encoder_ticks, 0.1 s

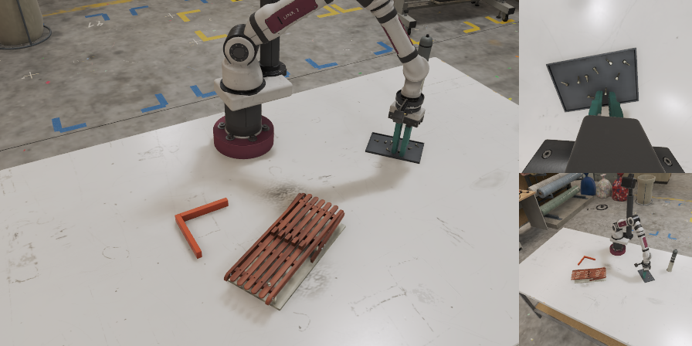R joints -55 48 97 -11 41 -72, 246 351 15, 1 0 -100, 89 45 1, 11. Camera 1057 -483 827, -69 35 -63, 45 89 0
1423,2591,3154,1928,2513,1227,11

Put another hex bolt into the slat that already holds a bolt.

1423,2592,3154,1929,2511,1228,0
